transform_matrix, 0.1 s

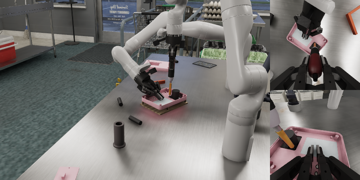R 418 26 48, -80 29 -52, 34 94 0, 8. L 373 -26 203, 1 -2 -100, 12 -99 2, 29. Camera 152 1186 579, 29 -87 -39, -95 -32 0
right matrix: -0.493 0.340 -0.800 0.418 0.175 0.940 0.292 0.026 0.852 0.004 -0.523 0.048; gripper: 0.008
left matrix: 0.993 0.122 0.007 0.373 0.122 -0.992 -0.016 -0.026 0.005 0.016 -1.000 0.203; gripper: 0.029

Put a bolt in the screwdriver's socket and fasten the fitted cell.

right matrix: -0.496 0.341 -0.798 0.417 0.178 0.940 0.292 0.026 0.850 0.003 -0.527 0.044; gripper: 0.009
left matrix: 0.992 0.122 0.006 0.373 0.122 -0.992 -0.015 -0.026 0.004 0.016 -1.000 0.201; gripper: 0.000
